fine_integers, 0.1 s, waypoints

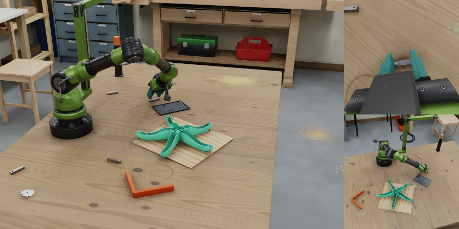R 241 359 32, -48 47 -74, 70 72 0, 38. Camera 788 -1380 809, -23 87 -44, 97 25 -1
24060,35884,3222,-9183,-22582,-3542,3798

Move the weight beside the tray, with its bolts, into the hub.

24060,35884,4722,-9202,-22625,-3533,3458
